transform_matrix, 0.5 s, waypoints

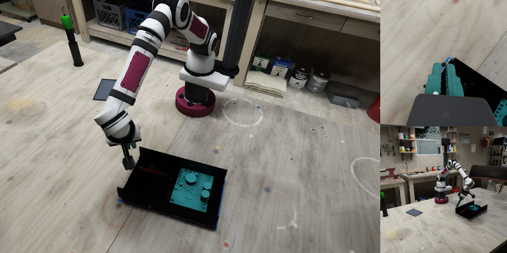R 384 -74 865, -41 -17 -90, -56 82 10, 6. Camera 760 214 1432, -67 -20 -72, -36 93 8
matrix: -0.721 -0.562 -0.406 0.384 -0.544 0.821 -0.172 -0.074 0.430 0.097 -0.898 0.865; gripper: 0.006

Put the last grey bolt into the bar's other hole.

matrix: -0.888 -0.019 -0.459 0.421 0.016 0.997 -0.071 0.005 0.459 -0.070 -0.886 0.854; gripper: 0.000
